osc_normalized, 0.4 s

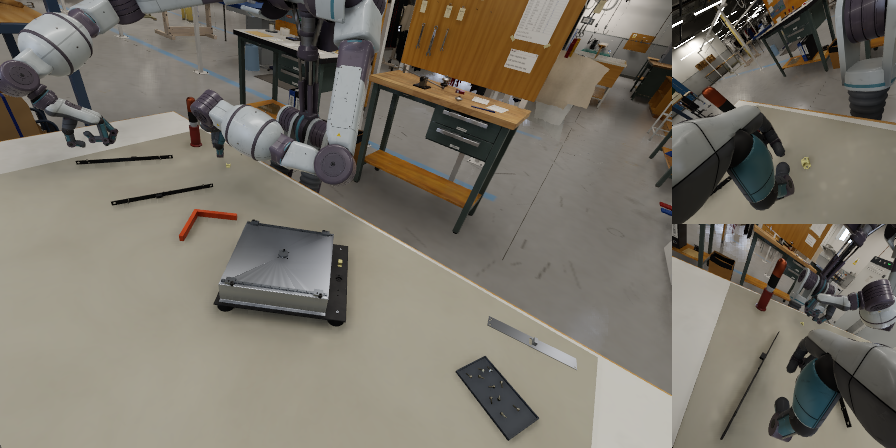R 587 -366 85, -3 2 -100, -88 46 3, 29, tips 24 24 133, 24 92 135, 8 54 93. L 259 -143 60, -2 -3 -100, 57 82 -3, 3, tips 24 -41 133, 26 -75 135, 9 -55 93. Base. Camera 926 838 652, -68 -42 -60, -61 78 15

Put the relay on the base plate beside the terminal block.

[0.000, 0.000, 0.000, 0.000, 0.000, 0.000, 0.51, 0.000, 0.000, 0.000, 0.000, 0.000, 0.000, 0.000, 0.000, 0.000, -0.056, 0.012, -0.086, 0.000, 0.000, -0.035, 0.94, 0.000, 0.000, 0.000, 0.000, 0.000, 0.000, 0.000, 0.000, 0.000, 0.000, 0.000, 0.000]
